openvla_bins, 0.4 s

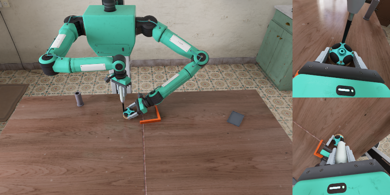R -144 -27 1261, 0 76 65, -81 -38 45, 30. L -112 100 1374, -84 49 24, -16 -64 75, 77. Base. Camera 989, 0 -76 -65

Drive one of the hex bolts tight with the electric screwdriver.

129 133 131 128 128 128 47 128 128 128 128 128 128 143 128 128 128
